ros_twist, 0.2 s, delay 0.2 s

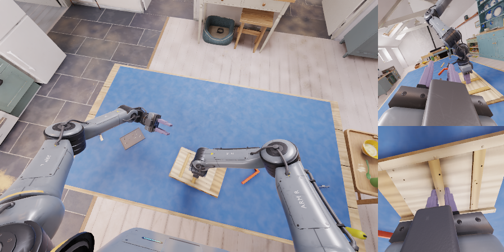R 286 -26 33, 1 -1 -100, 19 98 -1, 20. L 433 168 256, -27 -95 18, -85 15 -50, 36. Base. Camera 215 12 933, 35 8 -93, 21 -98 0

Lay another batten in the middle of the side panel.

right_twist: {linear: {x: -0.001, y: 0.000, z: -0.005}, angular: {x: 0.00, y: 0.00, z: 0.00}}
right_gripper: {position: 0.000}
left_twist: {linear: {x: 0.000, y: 0.000, z: 0.000}, angular: {x: 0.00, y: 0.00, z: 0.00}}
left_gripper: {position: 0.036}
cmd_vel: {linear: {x: 0.000, y: 0.000}, angular: {z: 0.00}}
